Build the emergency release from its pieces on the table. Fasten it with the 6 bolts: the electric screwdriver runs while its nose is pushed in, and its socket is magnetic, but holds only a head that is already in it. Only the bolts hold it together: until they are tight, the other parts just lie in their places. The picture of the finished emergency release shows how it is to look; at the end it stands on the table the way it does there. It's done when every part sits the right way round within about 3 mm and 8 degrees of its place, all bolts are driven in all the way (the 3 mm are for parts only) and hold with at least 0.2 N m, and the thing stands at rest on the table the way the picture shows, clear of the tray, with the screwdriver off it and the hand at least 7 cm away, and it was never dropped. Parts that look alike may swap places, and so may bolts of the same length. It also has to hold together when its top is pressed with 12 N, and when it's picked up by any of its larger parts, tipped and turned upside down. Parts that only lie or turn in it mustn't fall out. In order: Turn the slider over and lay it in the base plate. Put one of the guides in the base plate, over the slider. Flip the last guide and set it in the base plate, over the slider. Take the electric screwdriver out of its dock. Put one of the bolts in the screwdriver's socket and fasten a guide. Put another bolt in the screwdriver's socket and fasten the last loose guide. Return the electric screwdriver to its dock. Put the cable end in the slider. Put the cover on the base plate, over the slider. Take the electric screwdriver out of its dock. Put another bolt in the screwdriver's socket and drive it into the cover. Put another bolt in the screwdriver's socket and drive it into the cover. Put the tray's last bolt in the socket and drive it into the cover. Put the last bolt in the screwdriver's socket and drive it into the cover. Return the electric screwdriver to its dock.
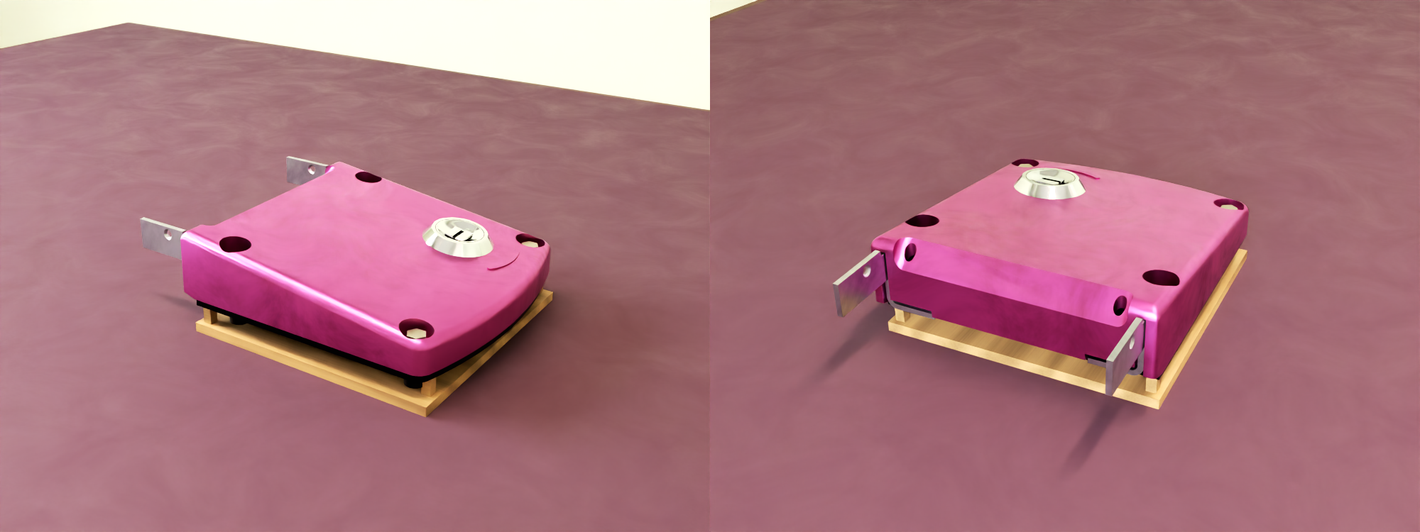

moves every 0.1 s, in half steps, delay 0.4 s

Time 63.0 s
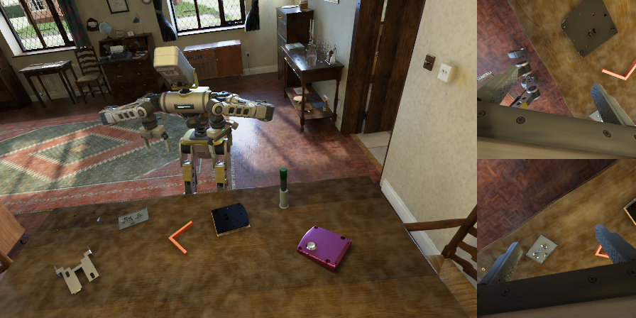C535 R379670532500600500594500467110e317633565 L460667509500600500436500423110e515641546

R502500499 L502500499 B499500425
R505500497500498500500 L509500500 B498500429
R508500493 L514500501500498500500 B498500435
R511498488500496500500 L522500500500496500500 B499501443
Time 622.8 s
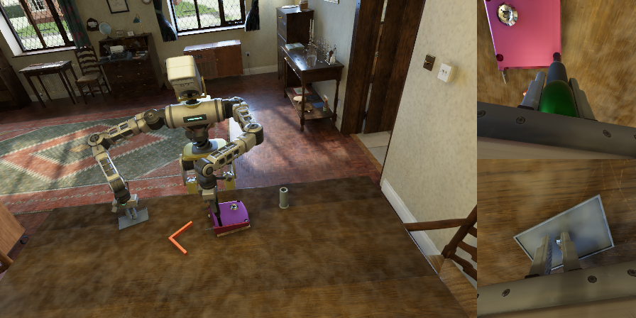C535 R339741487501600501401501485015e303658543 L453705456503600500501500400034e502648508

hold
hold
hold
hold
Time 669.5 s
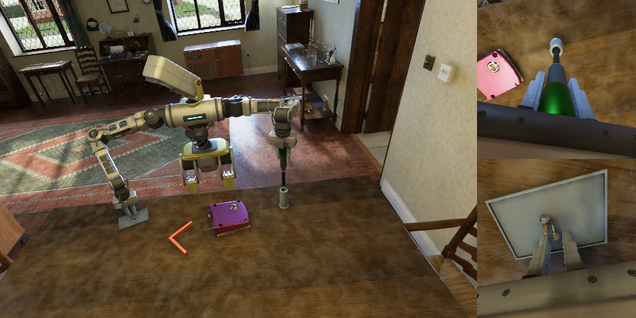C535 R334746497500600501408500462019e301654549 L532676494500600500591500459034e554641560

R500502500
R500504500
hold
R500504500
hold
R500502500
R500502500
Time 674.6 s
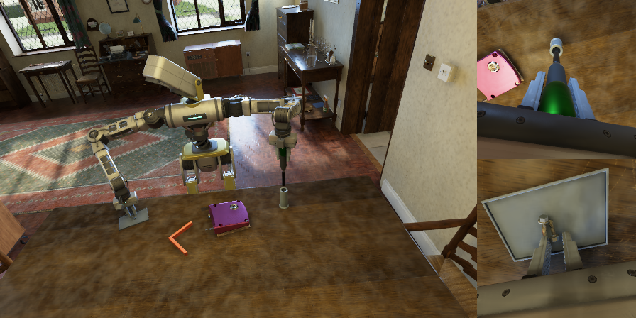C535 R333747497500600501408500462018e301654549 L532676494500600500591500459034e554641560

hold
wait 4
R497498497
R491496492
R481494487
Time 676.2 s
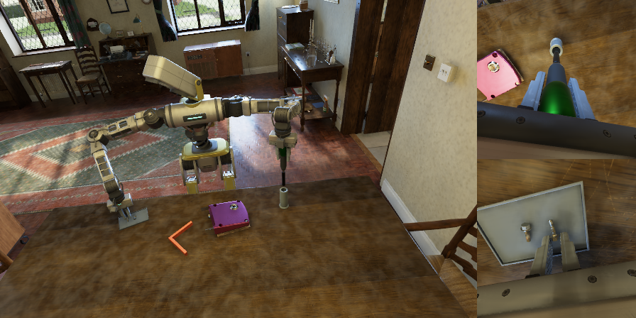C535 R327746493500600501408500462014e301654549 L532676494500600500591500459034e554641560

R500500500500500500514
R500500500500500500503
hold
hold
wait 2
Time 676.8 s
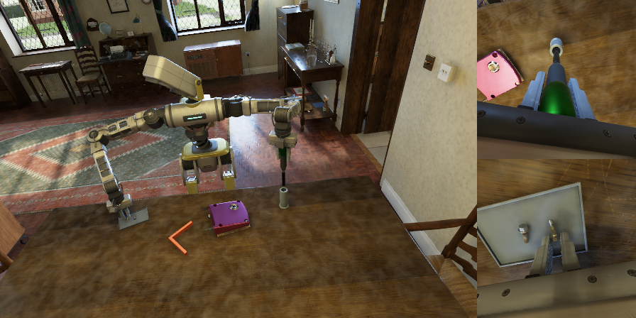C535 R327746493500600501408500462015e301654549 L532676494500600500591500459034e554641560

hold
hold
hold
hold
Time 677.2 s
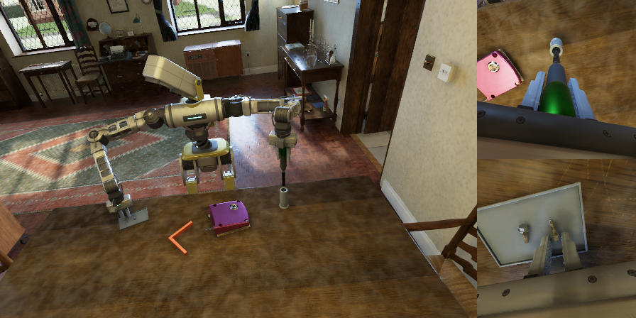C535 R327746493500600501408500462017e301654549 L532676494500600500591500459034e554641560

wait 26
R500488500
R502474499500502500496
R514470501500510500500
R530476504500518500500
R539488503500524500500
R544500502500528500500
R537504500500524500500
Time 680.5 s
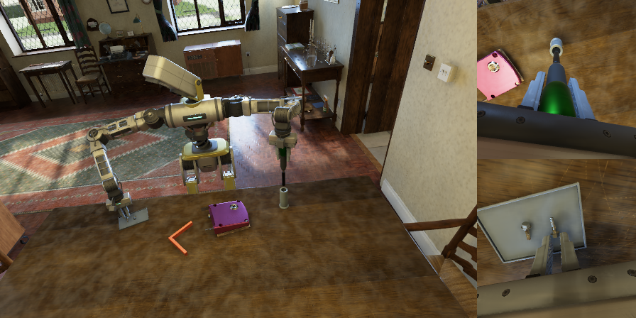C535 R328743493500600501407500463013e301653549 L532676494500600500591500459034e554641560

R524504500500516500500
R511502501
hold
hold
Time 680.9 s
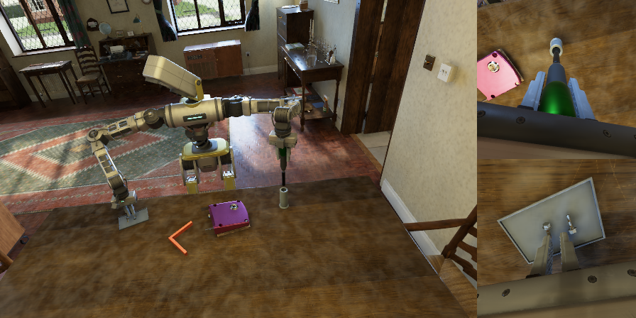C535 R336741493500600501402500480013e301654548 L532676494500600500591500459034e554641560

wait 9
R500508497
R502520496
R502522499
R500518500499498498500
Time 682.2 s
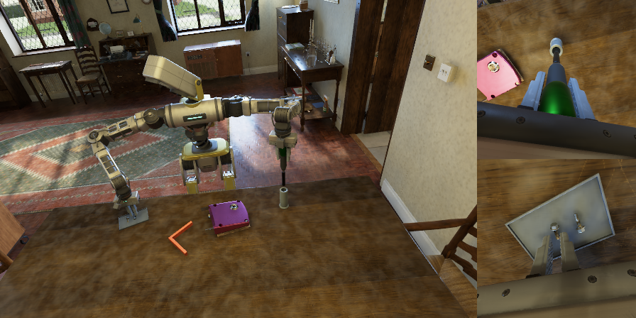C535 R338741493500600501401500485013e302655547 L532676494500600500591500459034e554641560

R498514501
R498516501500500500500
hold
hold
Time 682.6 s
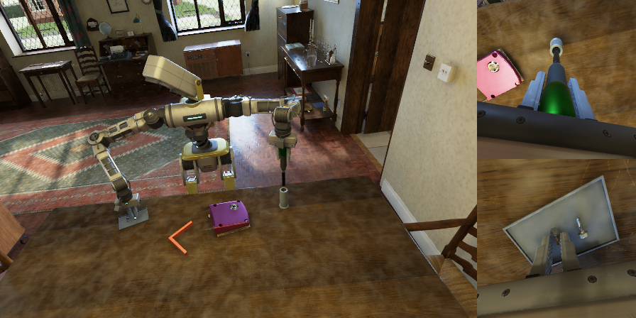C535 R339745492500600500401500485014e302657546 L532676494500600500591500459034e554641560

R500502500
hold
R500502500500500500495
hold
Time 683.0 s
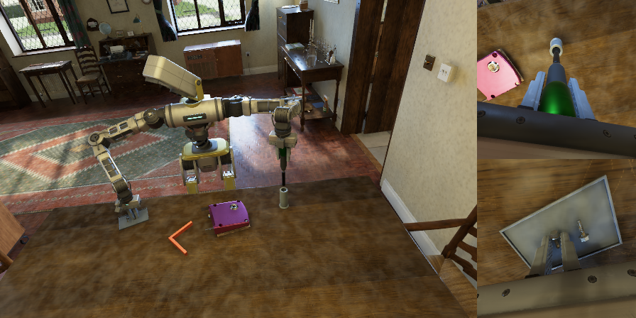C535 R338747492500600500401500485014e303658545 L532676494500600500591500459034e554641560

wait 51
R500502500500500500514
R500502500500500500503
R500500503
R500502506
R497502505
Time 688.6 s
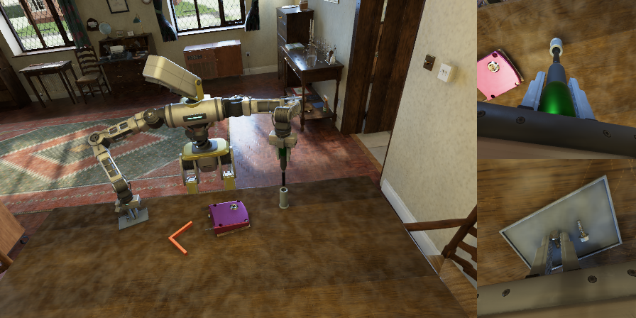C535 R338747492500600500401500485014e303658545 L532676494500600500591500459034e554641560

hold
hold
hold
hold
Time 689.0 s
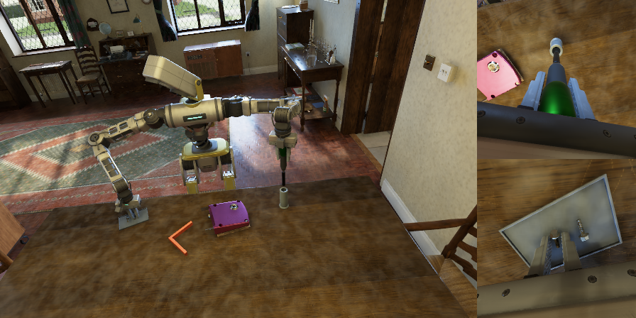C535 R338747493500600499401500484017e302657546 L532676494500600500591500459034e554641560

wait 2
R500502500500500500495
hold
R500502500500500500495
R500502500500500500497
hold
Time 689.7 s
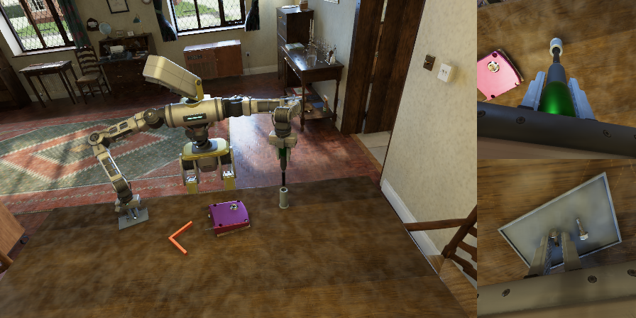C535 R338747493500600500401500485017e302657546 L532676494500600500591500459034e554641560

R500502500500500500497
hold
hold
hold
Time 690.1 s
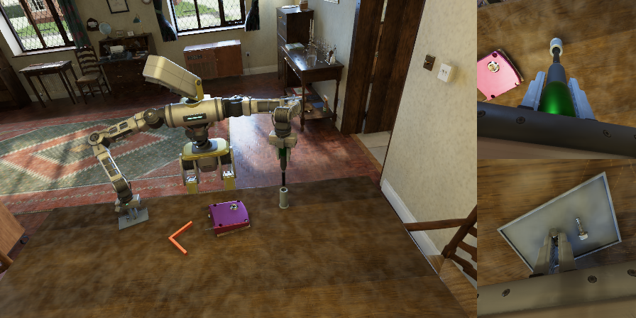C535 R338747493500600500401500485008e302657546 L532676494500600500591500459034e554641560

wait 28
R500496500 L493498501500502500500
R500480500 L477500501500506500500
R504464499499498498500 L455500499500512500500
R513458500498494494500 L431500499500518500500
R528464499497486487500 L412502499500524500500
R544478499495480478500 L402506500500528500500
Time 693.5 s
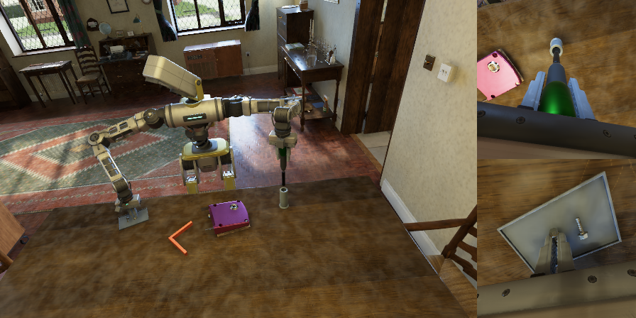C535 R338746494500600500401500484005e302657546 L531676494500600500591500458034e554642559

R554492498493476474500 L399506500500528500500
R557496501492474472500 L397504499500528500500
R557496501492474472500 L395502498501528502500e466492437
R555496500491474474500 L392500498501530502500
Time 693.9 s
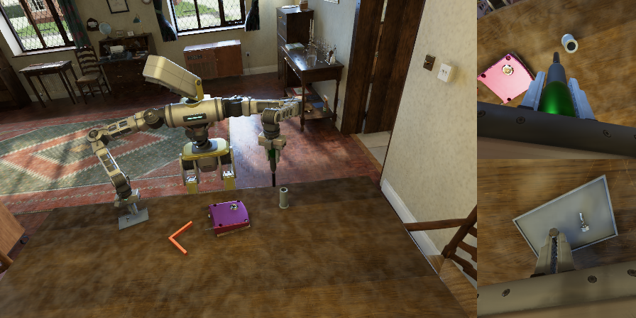C535 R341739493504600498402504479005e301654548 L518676494500600500585500447034e552642554

R554496498491474474500 L390500497500530500500
R554498501491474474500 L392504498500528500500
R553496497488476474500 L397504497500528500500e442478439
R556496497486476475500 L402506497500528500500
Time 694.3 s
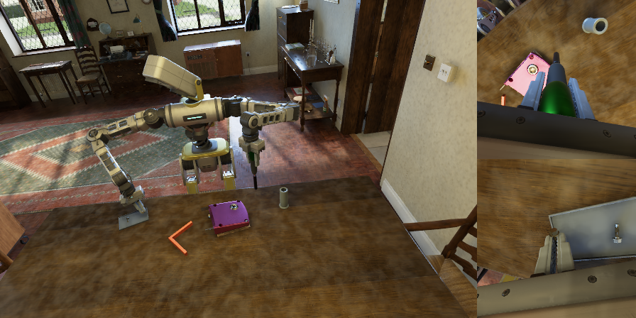C535 R353737493524597496410521461005e301653549 L496678494500600500572500431034e546641541

R557494499485476473500 L402506497500528500500e433484447
R557494499485478473500e505512490 L402506500500530503500
R557496499483478475500 L403504501498530501500
R556492497481478474500 L401502501500528500500
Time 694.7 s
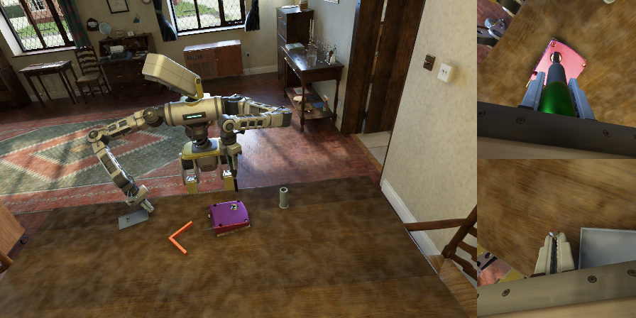C535 R365736493543590495425533443005e302655548 L473679493501600500555500417034e534639526

R557492501482480473500 L399504502500528500500
R557490501479482473500 L399500502500530500500
R555492503478482474500 L403500501500528500500
R554492501478482474500 L408502500498526501500
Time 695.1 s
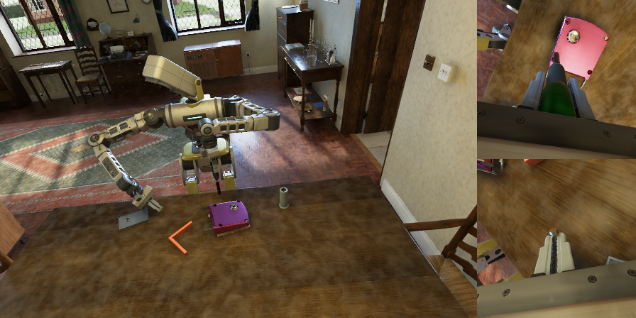C535 R377735492561579494443538427005e303659545 L451680493500600500535500406034e519637515

R554492501478484474500 L422506498498522501500
R554492501476484476500 L443504499500516500500
R552492500475486474500 L465500499501510502500
R554492498475488474500 L484498500
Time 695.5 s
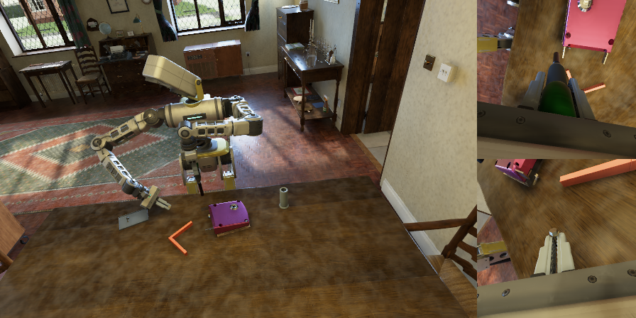C535 R391733493577563493464535413005e305666544 L427681493501600501512500401034e495636507

R552492500473488475500
R552490500473488475500
R548490501475490474500
R545492501476490476500
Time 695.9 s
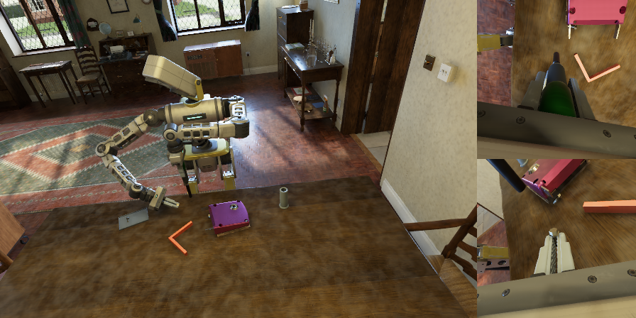C535 R402732492589545492479524405005e310676544 L416682493501600501502501400034e486636506

R537490500480492480500
R523482502488496489500
R510478502495498497500
R503486503
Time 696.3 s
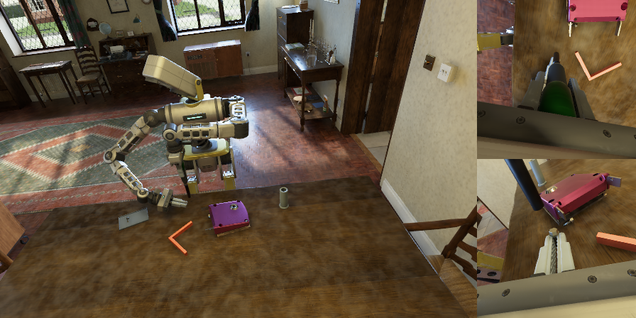C535 R412730492595529493489510401005e314684545 L416682493501600501502501400034e486636506

hold
hold
hold
hold
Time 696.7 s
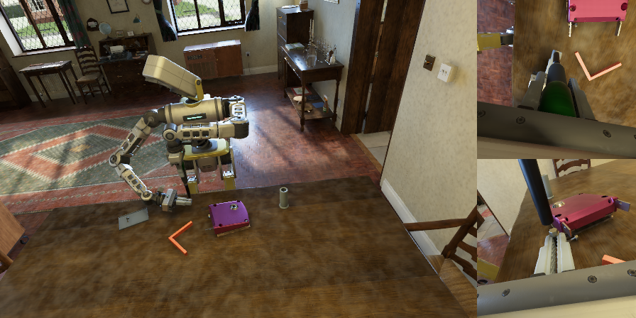C535 R417726493598519494494501400005e318689545 L416682493501600501502501400034e486636506

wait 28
R500498500
R500494503
R501490504
R501492504
R498494501
hold
hold
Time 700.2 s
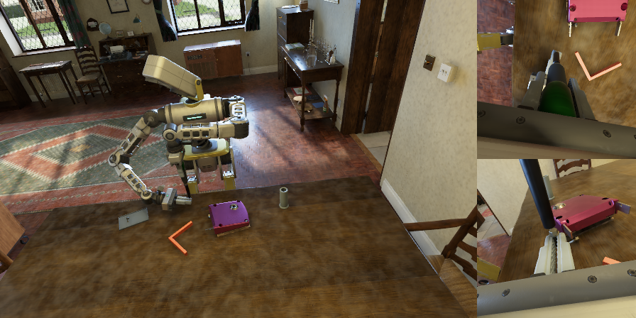C535 R417726493598519494494501400005e317689545 L416682493501600501502501400034e486636506

hold
hold
hold
hold
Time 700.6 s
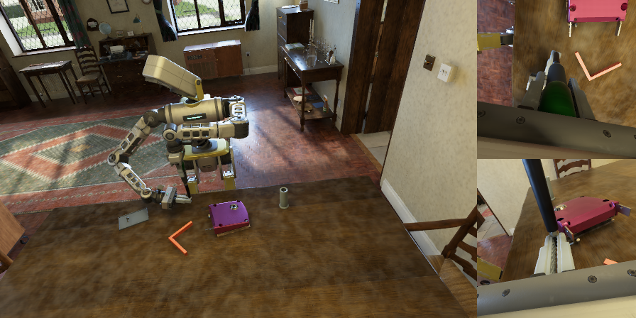C535 R417724493598519494494501400005e317688545 L416682493501600501502501400034e486636506

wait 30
R500498500
hold
R500496500
R500496500
R498494501
R498492501 L500500500
R500492500 L500502500499500498500
R502492499
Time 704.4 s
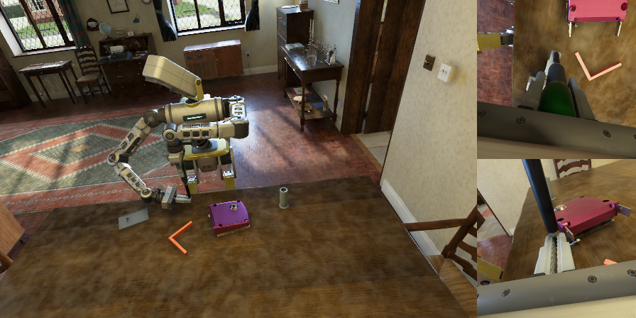C535 R417724493598520494494501400005e317688545 L416682493501600501502501400034e486636506

R502492499
R502492499
hold
hold
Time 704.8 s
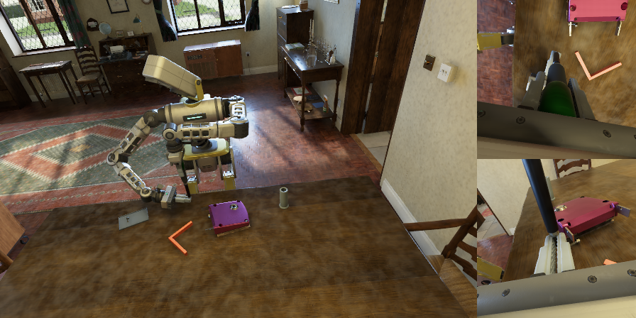C535 R417723493598520494494501400005e316687545 L416681493501600501502500400034e486636506

R500496500500500497490
hold
hold
hold
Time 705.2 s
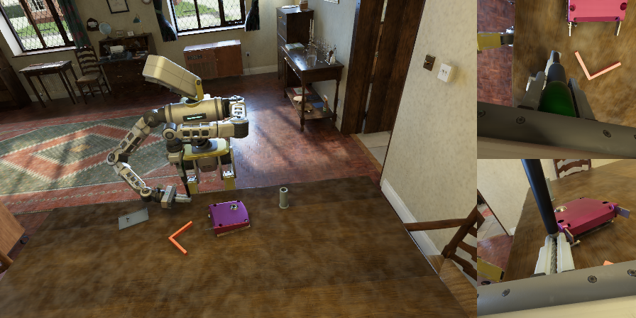C535 R417723493598520494494501400005e316687545 L416681493501600500502500400034e486636506

hold
hold
hold
hold
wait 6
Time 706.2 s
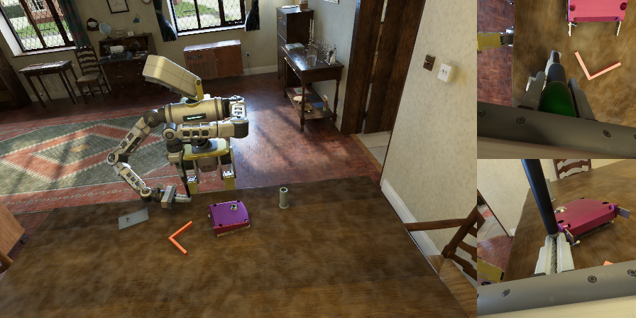C535 R417723493598519494494501400005e316687545 L416681493501600500502500400034e486636506

hold
hold
hold
hold
hold
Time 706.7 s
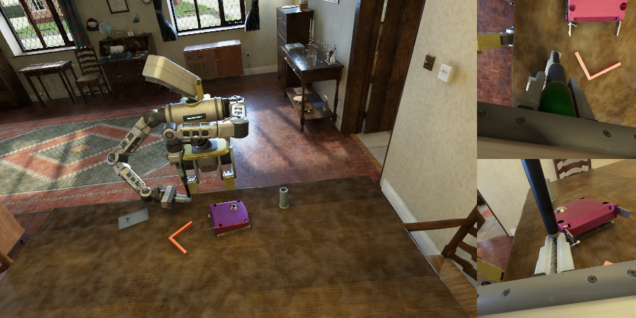C535 R417723493598519494494501400005e316687545 L416681493501600500502500400034e486636506

hold
hold
hold
hold
hold
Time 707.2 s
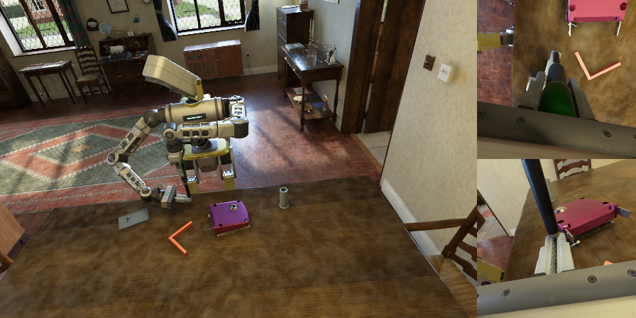C535 R417722493598519494494501400005e316687545 L416681493501600500502500400034e486636506

hold
hold
hold
hold
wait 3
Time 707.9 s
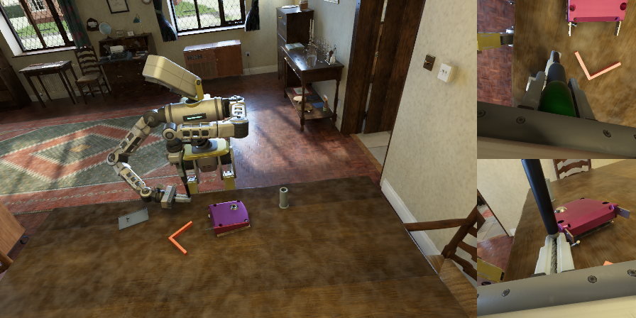C535 R417722493598519494494501400005e316687545 L416681493501600500502500400034e486636506

hold
hold
hold
hold
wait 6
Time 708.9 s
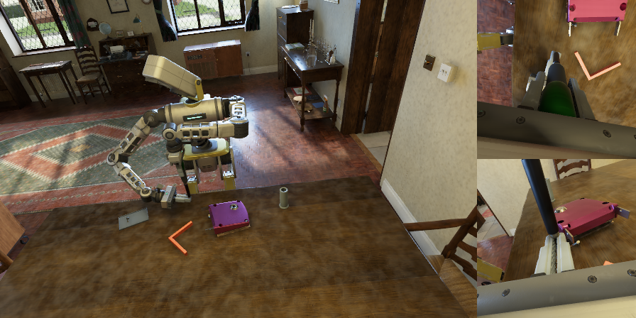C535 R417722493598519494494501400005e316687545 L416681493501600500502500400034e486636506

hold
hold
hold
hold
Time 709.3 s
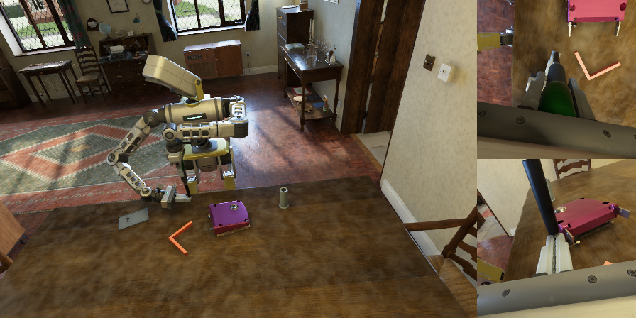C535 R417722493598519494494501400004e316687545 L416681493501600500502500400034e486636506

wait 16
R500498500
R500500500
R500502500
R501504502
R501506502
R501504502
R501502502 L500498500
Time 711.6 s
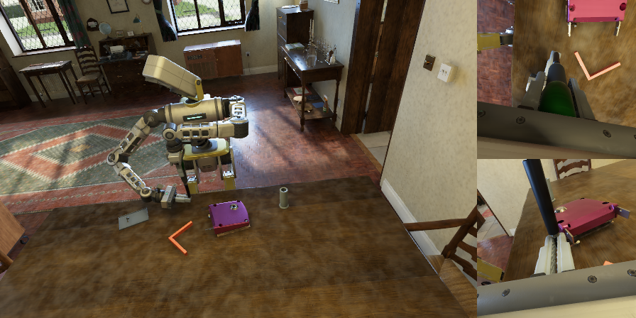C535 R417723493598519494494501400005e316687545 L416682493501600500502500400034e486636506

R501498502
R500496500
R499492498
R500492500
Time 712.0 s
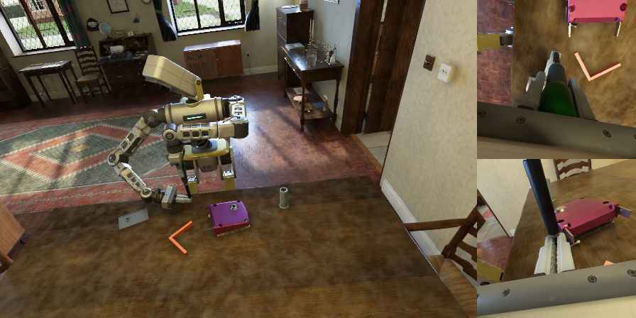C535 R418723493598519494494501400005e317688545 L416682493501600500502500400034e486636506

R501492502
hold
hold
hold
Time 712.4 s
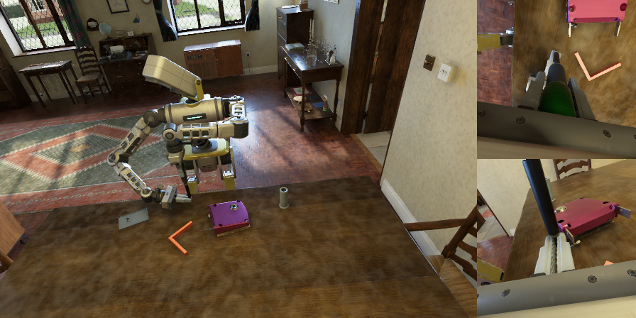C535 R417723493598519494494501400005e316687545 L416682493501600500502500400034e486636506

hold
hold
hold
hold
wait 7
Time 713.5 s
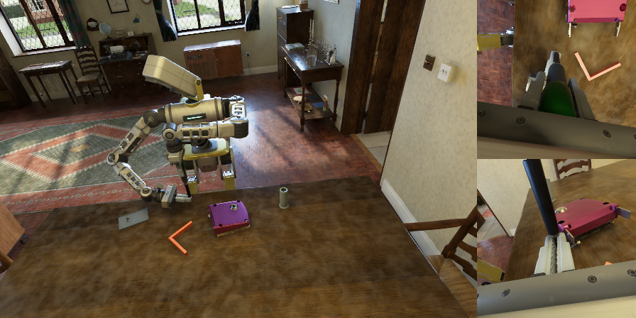C535 R418722493598519494494501400005e316687545 L416681493501600500502500400034e486636506

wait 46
R498498501
R498502501
R500506500
R500508500e502502496
R500508500499500493500
R500506500500500487500
R500502500500500484500
R502498499498500486500
R502500499498500491500
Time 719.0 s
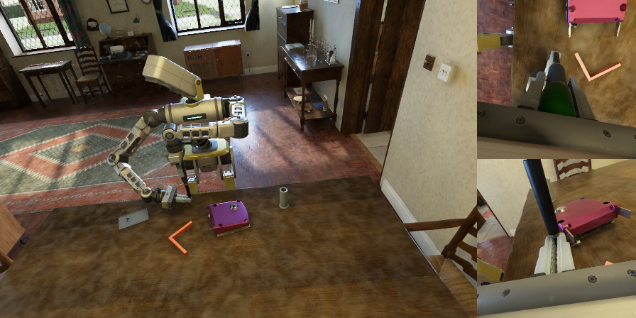C535 R418723493598518494494501400005e317688545 L416682493501600500502500400034e486636506

R500500500499500496500
hold
hold
hold
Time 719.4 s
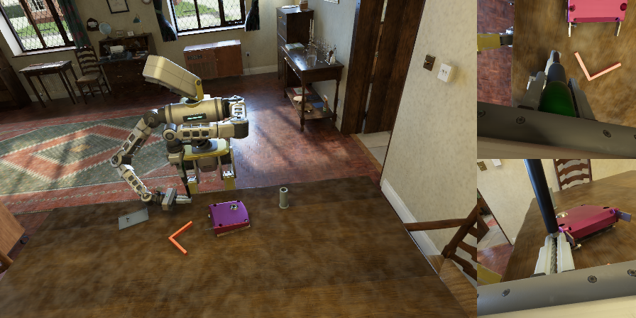C535 R418723493599508494494501400005e319692547 L416682493501600500502500400034e486636506

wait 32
R500498500
R500496500
R498496501
R498496501
hold
